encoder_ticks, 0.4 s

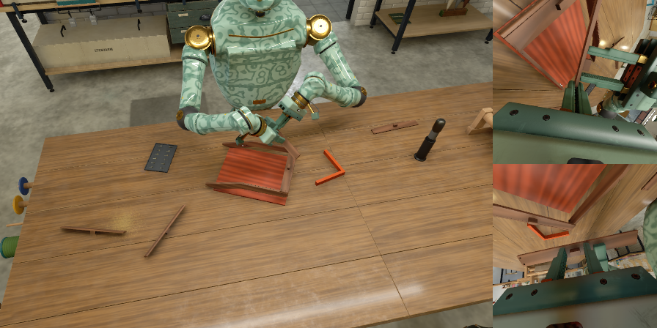R joints 68 18 -41 92 -128 116 93, 501 -8 175, -24 66 -71, -95 -32 2, 33. L joints 59 27 -47 126 91 -95 -58, 453 -6 171, 22 -68 -70, 22 -67 71, 4. Torso joints 229. Base. Camera 1343 -291 1068, -63 12 -77, 19 98 0
2821,2254,1577,3089,589,3370,3108,33,2725,2357,1511,3478,3086,963,1390,4,229,0,0,2048

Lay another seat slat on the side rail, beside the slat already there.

2821,2254,1577,3089,589,3369,3108,0,2723,2357,1511,3478,3085,964,1390,18,229,0,0,2048
